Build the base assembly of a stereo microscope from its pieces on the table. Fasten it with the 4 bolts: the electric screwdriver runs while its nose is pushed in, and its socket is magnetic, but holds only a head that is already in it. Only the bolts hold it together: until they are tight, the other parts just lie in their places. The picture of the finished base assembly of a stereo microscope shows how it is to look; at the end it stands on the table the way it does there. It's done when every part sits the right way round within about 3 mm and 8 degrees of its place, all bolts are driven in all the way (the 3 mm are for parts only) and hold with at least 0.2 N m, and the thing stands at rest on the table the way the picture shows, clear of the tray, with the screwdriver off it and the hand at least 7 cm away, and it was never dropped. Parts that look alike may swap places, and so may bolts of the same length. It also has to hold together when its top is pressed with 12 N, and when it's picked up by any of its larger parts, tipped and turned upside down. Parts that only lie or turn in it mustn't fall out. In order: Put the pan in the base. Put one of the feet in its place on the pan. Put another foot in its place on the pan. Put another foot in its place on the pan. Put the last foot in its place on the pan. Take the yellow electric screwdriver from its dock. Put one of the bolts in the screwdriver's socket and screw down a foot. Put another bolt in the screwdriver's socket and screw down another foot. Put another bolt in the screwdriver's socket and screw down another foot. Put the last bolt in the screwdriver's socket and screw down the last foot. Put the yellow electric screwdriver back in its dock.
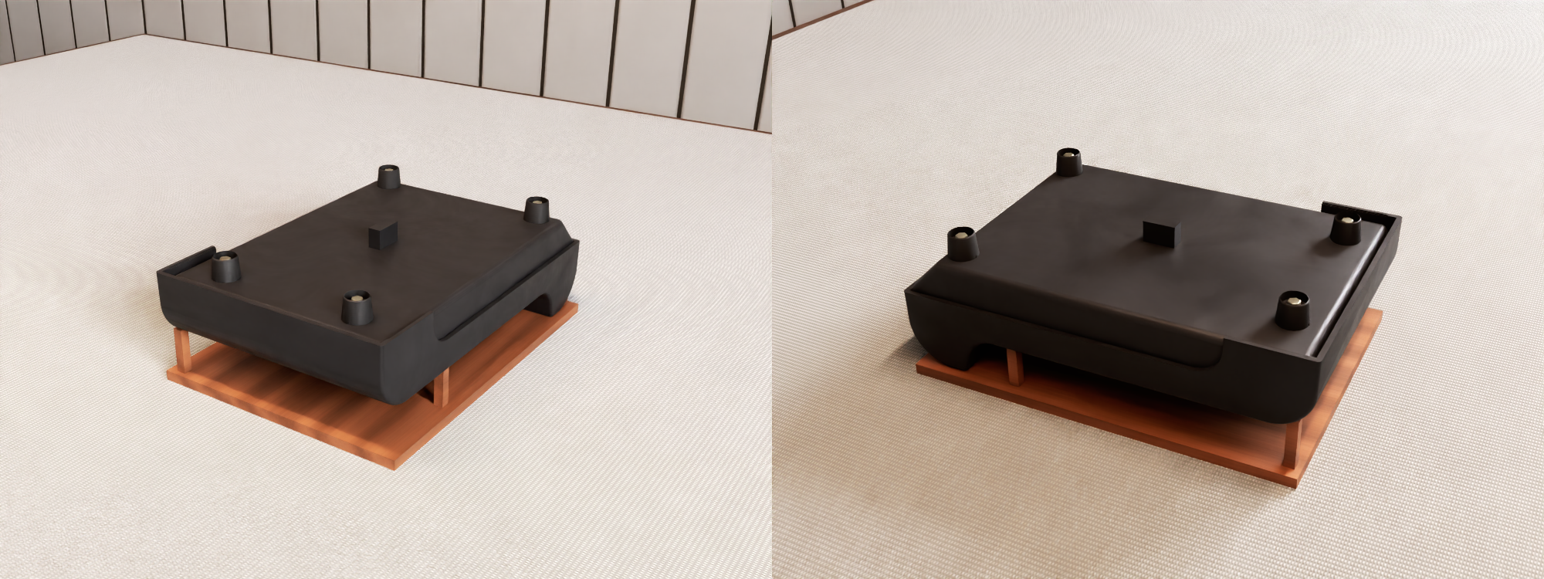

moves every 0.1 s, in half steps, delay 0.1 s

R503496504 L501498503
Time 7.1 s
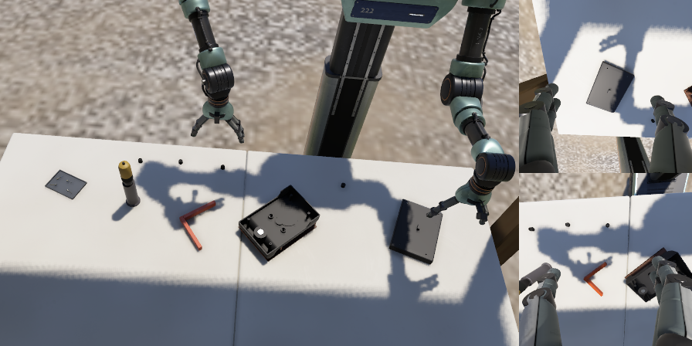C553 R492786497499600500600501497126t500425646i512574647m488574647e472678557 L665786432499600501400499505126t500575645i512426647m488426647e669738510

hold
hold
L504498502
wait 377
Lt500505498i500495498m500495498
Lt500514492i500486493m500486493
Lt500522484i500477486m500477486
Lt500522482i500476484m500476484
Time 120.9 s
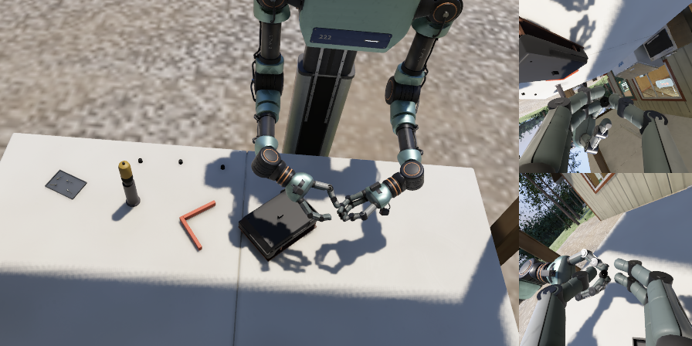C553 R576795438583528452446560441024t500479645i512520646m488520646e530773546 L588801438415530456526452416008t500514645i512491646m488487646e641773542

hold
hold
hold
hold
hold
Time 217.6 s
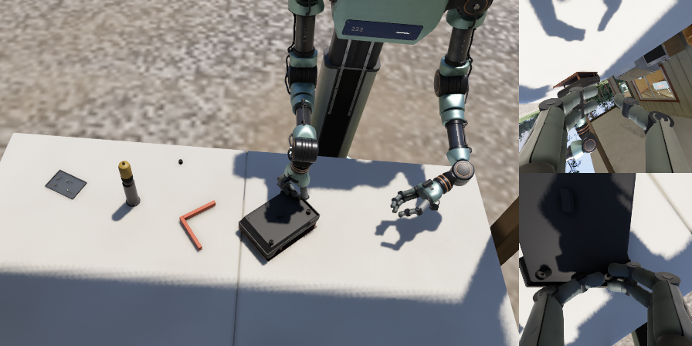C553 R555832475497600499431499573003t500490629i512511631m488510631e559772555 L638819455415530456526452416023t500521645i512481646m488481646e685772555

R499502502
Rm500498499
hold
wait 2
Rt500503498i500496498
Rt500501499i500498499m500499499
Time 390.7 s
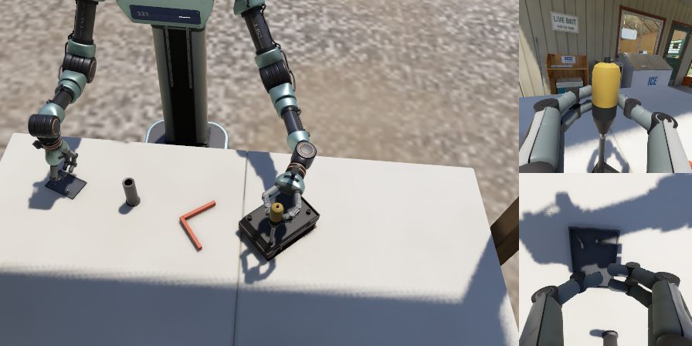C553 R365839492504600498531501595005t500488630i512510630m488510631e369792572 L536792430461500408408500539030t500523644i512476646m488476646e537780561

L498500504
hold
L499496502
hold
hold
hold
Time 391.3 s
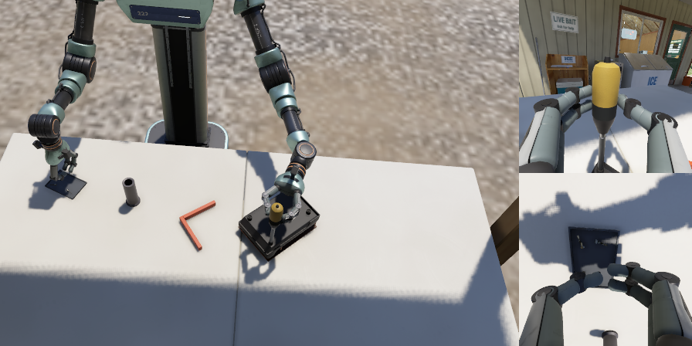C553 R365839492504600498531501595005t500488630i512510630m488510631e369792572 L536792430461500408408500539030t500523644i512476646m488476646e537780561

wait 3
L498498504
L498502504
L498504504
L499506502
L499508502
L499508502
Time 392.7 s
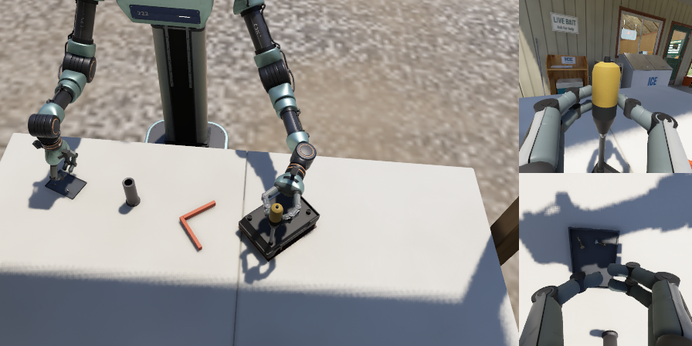C553 R365839492504600498531501595005t500488630i512510630m488510631e369792572 L536793430461499408408500539030t500523644i512476646m488476646e537780560

L499510502
hold
L500510504
L500510504
L501512503
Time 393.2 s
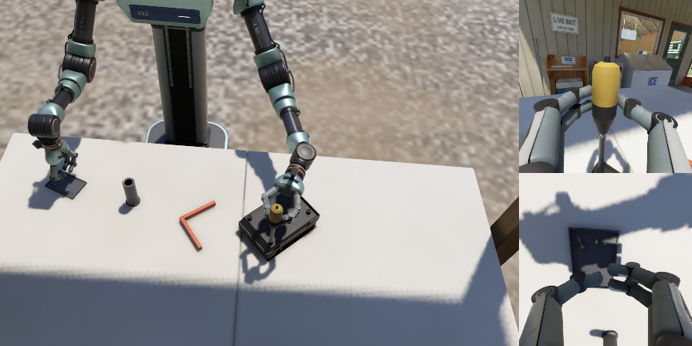C553 R365839492504600498531501595005t500488630i512510630m488510631e369792572 L536793430461499408408500539030t500523644i512476646m488476646e537780560

hold
hold
hold
L500512504
hold
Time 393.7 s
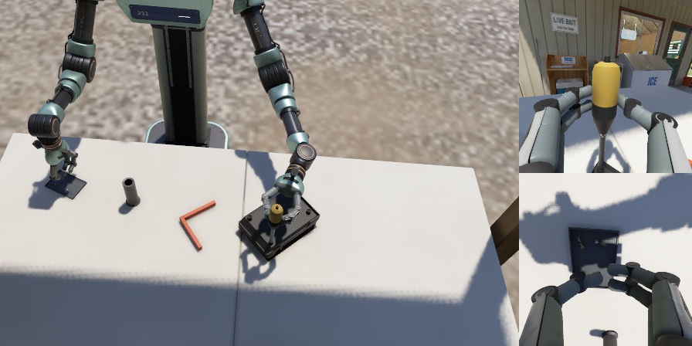C553 R365839492504600498531501595005t500488630i512510630m488510631e370792572 L536793430461499408408500539030t500523644i512476646m488476646e537780559

hold
hold
hold
hold
hold
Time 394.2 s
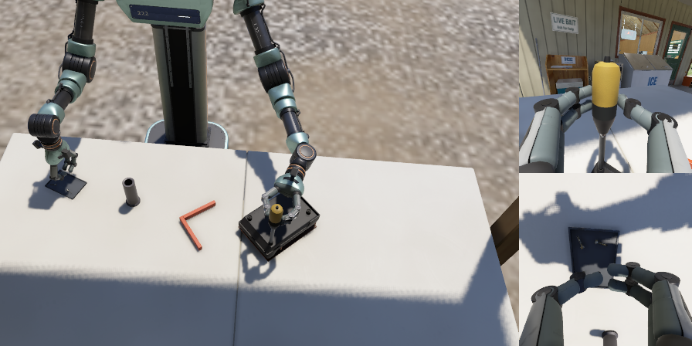C553 R365839492504600498531501595005t500488630i512510630m488510631e370792572 L536793430461499408408500539030t500523644i512476646m488476646e537780560

hold
hold
L500512504
hold
hold
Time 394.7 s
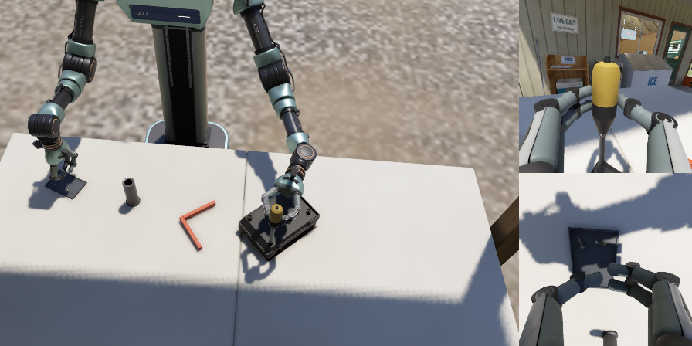C553 R365839492504600498531501595005t500488630i512510630m488510631e369792572 L536793430461499408408500539030t500523644i512476646m488476646e537780560

L501512503
hold
hold
L498512504
hold
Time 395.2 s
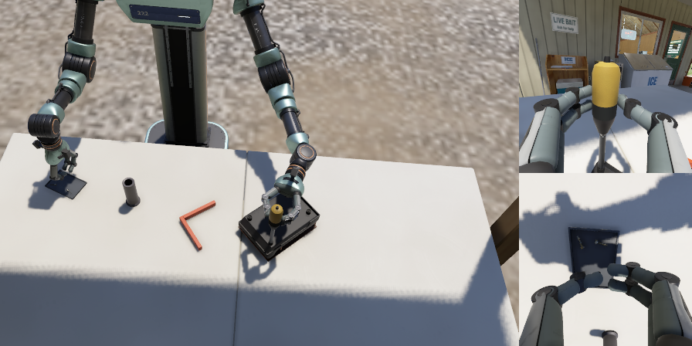C553 R365839492504600498531501595005t500488630i512510630m488510631e369792572 L536794430461499408408500539030t500523644i512476646m488476646e537780559

L500512504
hold
L501512503
L501514503
hold
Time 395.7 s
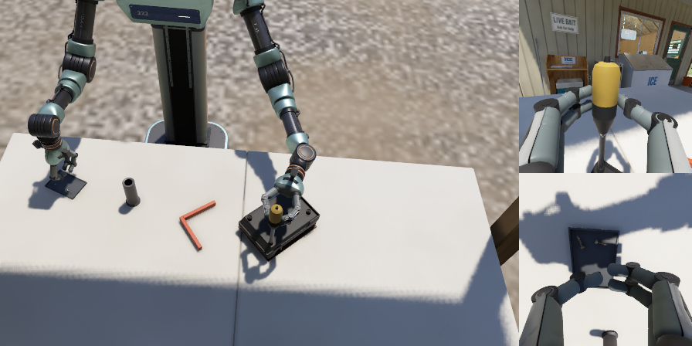C553 R365839493504600498531501595005t500488630i512510630m488510631e369792572 L536794430461499408408501539030t500523644i512476646m488476646e536780559

L500512504
hold
hold
hold
hold
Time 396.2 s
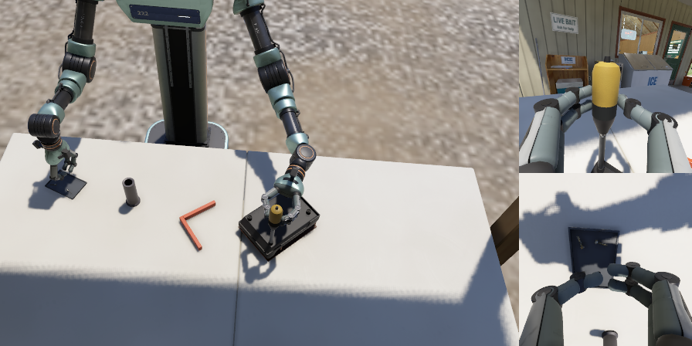C553 R365839492504600498531501595005t500488630i512510630m488510631e370792572 L536794430461499408408500539030t500523644i512476646m488476646e536780559

hold
L501512503
hold
hold
hold
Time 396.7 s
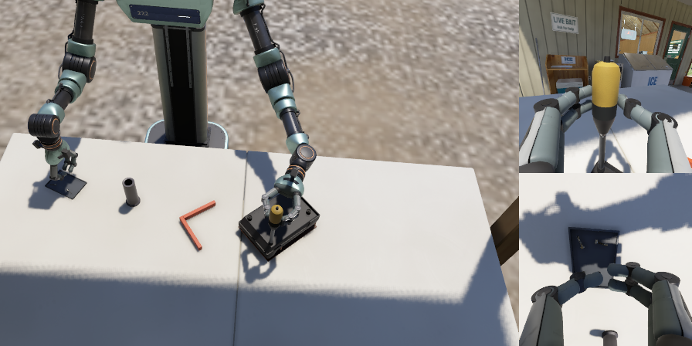C553 R365839492504600498531501595005t500488630i512510630m488510631e370792572 L536794430461499408408500539030t500523644i512476646m488476646e536779559

hold
hold
L500512504
hold
hold
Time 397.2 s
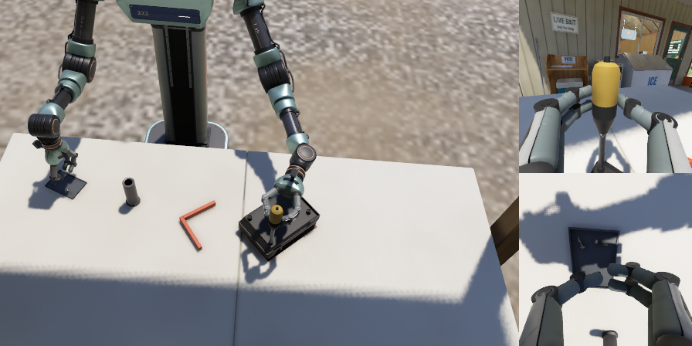C553 R365839492504600498531501595005t500488630i512510630m488510631e370792572 L536794430461499408408500539030t500523644i512476646m488476646e536779559

hold
hold
L498512504
hold
hold
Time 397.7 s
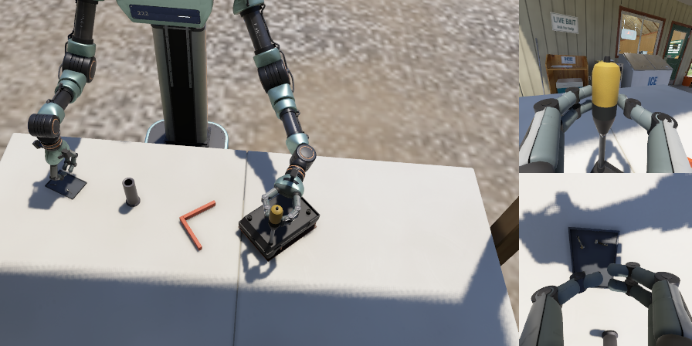C553 R365839492504600498531501595005t500488630i512510630m488510631e369792572 L536795430461499408408500539030t500523644i512476646m488476646e536780559

hold
hold
hold
hold
Li500517495
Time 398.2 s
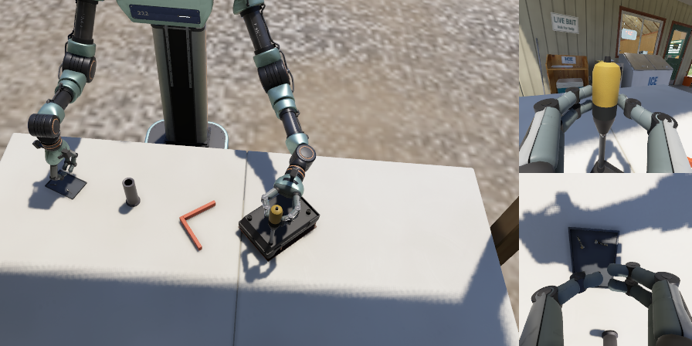C553 R365839492504600498531501595005t500488630i512510630m488510631e370792572 L536795430461499408408500539030t500524645i512477645m488476646e536780559

L498512504t500474489
L498512504i500515496m500516495
Lt500473488
Lt500475489i500518494m500519494
hold
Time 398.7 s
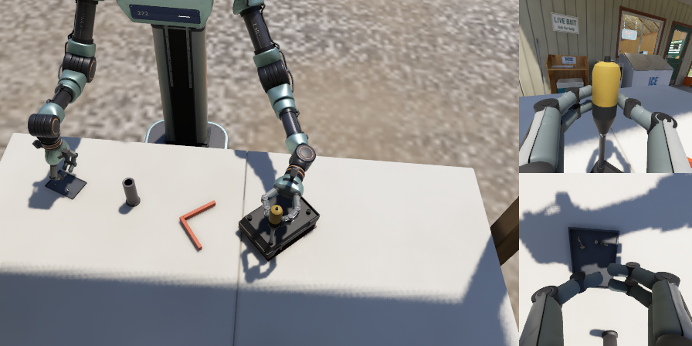C553 R365839492504600498531501595005t500488630i512510630m488510631e369792572 L535795430461499408408500539030t500523644i512476646m488475646e536780559

Lt500476490
hold
hold
hold
L501506503
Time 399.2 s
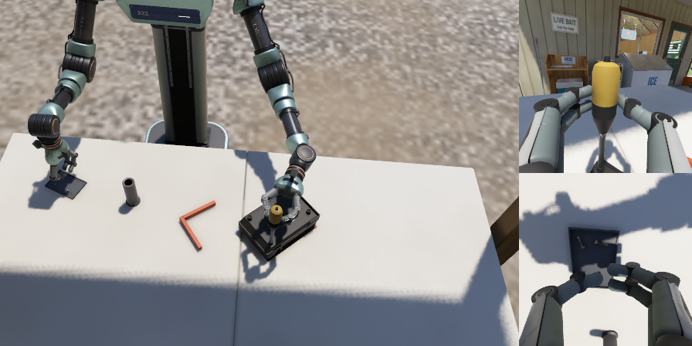C553 R365839493504600498531501595005t500488630i512510630m488510631e369792572 L536795430461499408408500539030t500523644i512476646m488475646e536780559

L502502505500500500500
L504504511495500502500
L505504518489500504500
L506506525486500506500
L506506528483500507500
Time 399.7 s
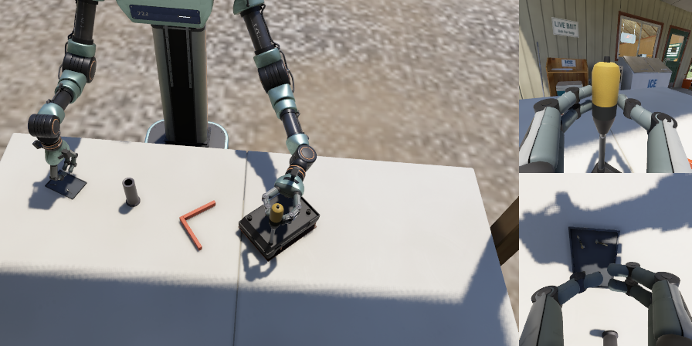C553 R365839492504600498531501595005t500488630i512510630m488510631e369792572 L536794432461493408408501540030t500523644i512476646m488476646e537781561

L508508529481500506500
L508508529481500506500
L507508526484500505500
L506506521487500505500
L504504515492498503500
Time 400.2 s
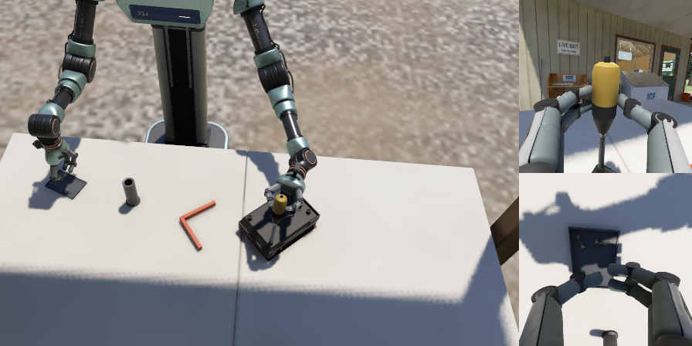C553 R365839492504600498531501595005t500488630i512510630m488510631e369792572 L538795438461477411408502539030t500523644i512476646m488475646e536782562

L501502512495498502500
L500498509
L499494502503500499500
L498490495508500497500
L494486490511500496500
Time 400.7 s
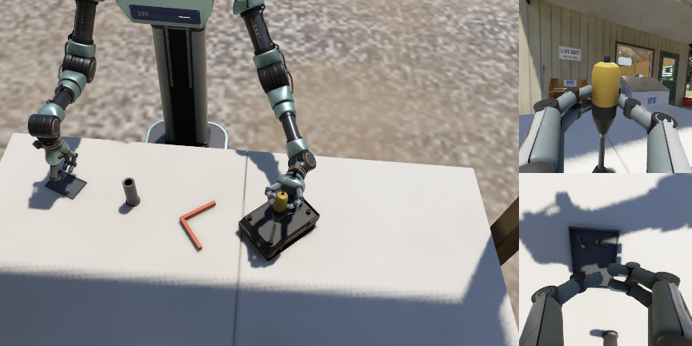C553 R365839492504600498531501595005t500488630i512510630m488510631e369792572 L539795439462474411408502539030t500523644i512476646m488476646e536782563

L492482485513502495500
L492478485513500495500
L495482493
hold
hold
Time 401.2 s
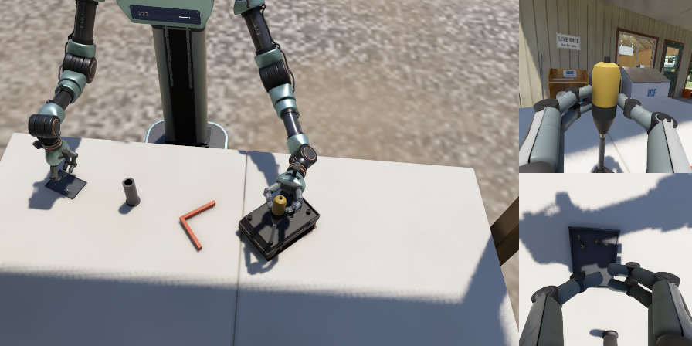C553 R365839492504600498531501595005t500488630i512510630m488510631e369792572 L538792436461484409408501539030t500523644i512476646m488475646e537782564

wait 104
Li500519494
hold
hold
hold
hold
hold
hold
hold
Lm500519494
hold
hold
hold
hold
hold
hold
hold
hold
hold
hold
R496500503 L497492501501500498500
R490506506 L497486496505500498500
R484512510 L496478494508500497500
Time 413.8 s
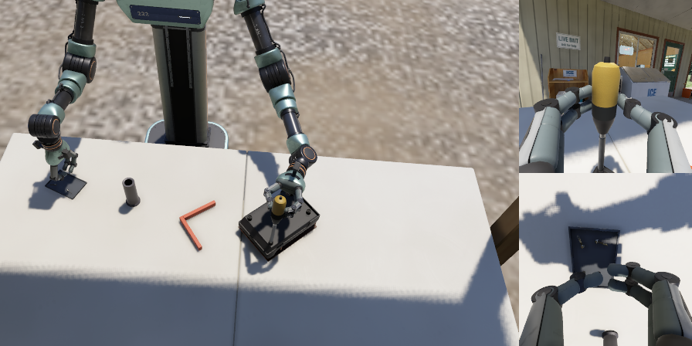C553 R365839492504600498531501595005t500488630i512510630m488510631e369792572 L537792435461485409408501539030t500523644i512476646m488475646e538782564

R480516510 L493474492508502497500
R478520509 L494472490509500495500
R479522507 L495470488509500495500
R484522505 L494472490508500497500
R491516505 L495476493508500497500
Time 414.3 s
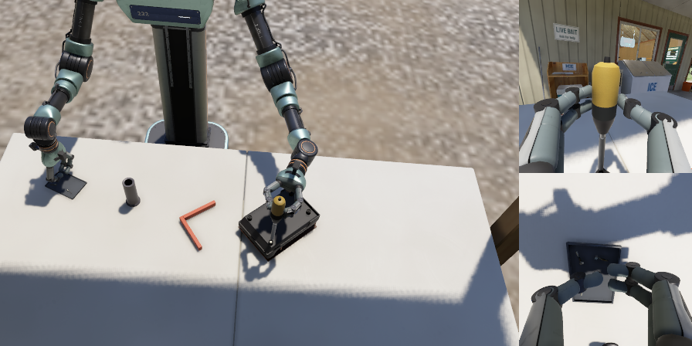C553 R360844494504600498531501595005t500488630i512510630m488510631e366792574 L536787432461494408408501539030t500523644i512476646m488475646e539781563

R496510503 L495480496506500496500
R498508504 L496484498
L497490501502500501500
R499502502 L499492502
hold
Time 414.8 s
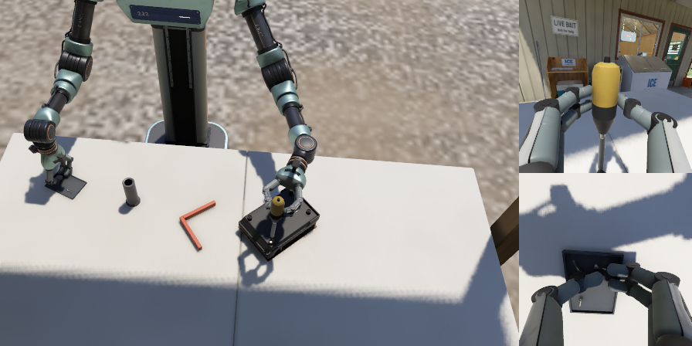C553 R359848494504600498531501595005t500488630i512510630m488510631e366792575 L536783430461499408408500539030t500523644i512476646m488475646e539780562

Li500519493
hold
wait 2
R499500502
R501502503
hold
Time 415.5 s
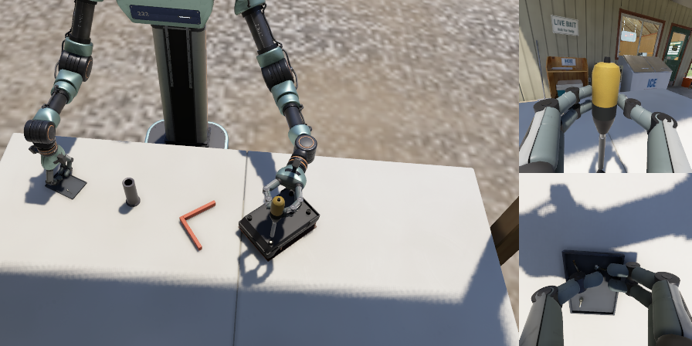C553 R359848494504600498531501595005t500488630i512510630m488510631e366792575 L536783430461499408408500539030t500523644i512476646m488475646e539780562

R500502504
R499502502
R499502502
R499502502
R499498502
Rm500501500
hold
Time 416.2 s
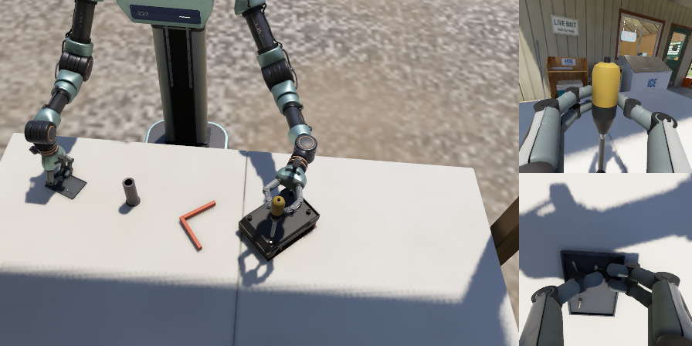C553 R359849494504600498531501595005t500488630i512510630m488510631e366792575 L536783430461499408408500539030t500523644i512476646m488475646e539780562

hold
hold
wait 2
Rt500505500i500496500m500495500
R498500504
R499502502t500505500i500495500
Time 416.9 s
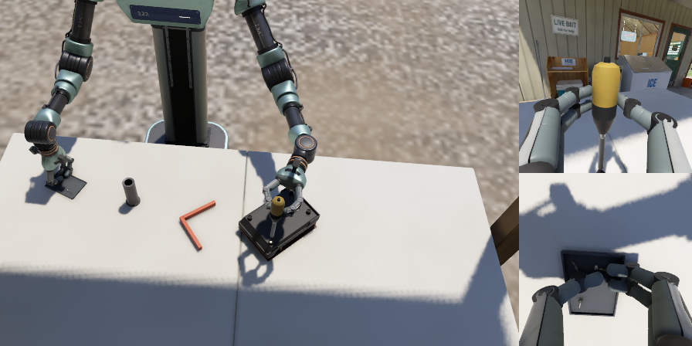C553 R359849494504600498531501595002t500490630i512509630m488509631e366792575 L536783430461499408408500539030t500523644i512476646m488475646e539780562

Rt500500499i500499500m500499500
Rt500505496i500496498m500496498
Rt500510492i500492495m500491495
Rt500514490i500489493m500488493
Rt500511493i500491495m500491495
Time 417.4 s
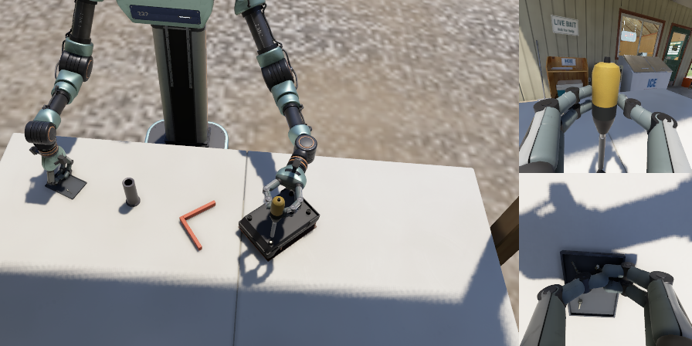C553 R359849494504600498531501595000t500496627i512505629m488502628e366792574 L536783430461499408408500539030t500523644i512476646m488475646e539780562

Rt500512492i500490494m500492495
Ri500489494m500492495
hold
Ri500489494
R498494504t500511493i500490495m500493496
R498490504t500510493m500494496
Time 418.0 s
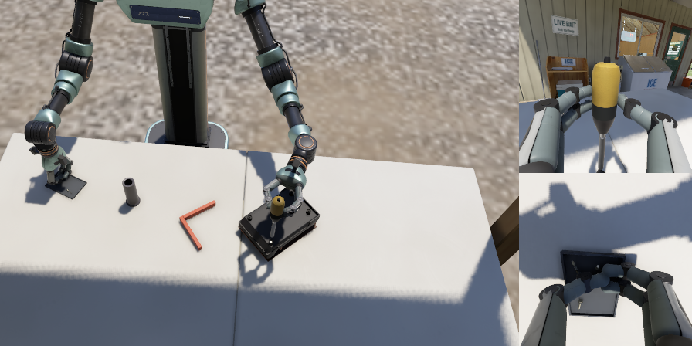C553 R359849494504600498531501595000t500496628i512505629m488501628e366792575 L536783430461499408408500539030t500523644i512476646m488475646e539780562

R498488504t500508494i500492496m500495497
R500486504t500506496i500493497m500496498
R498488504
R499494502
Rt500505497i500495498m500497498
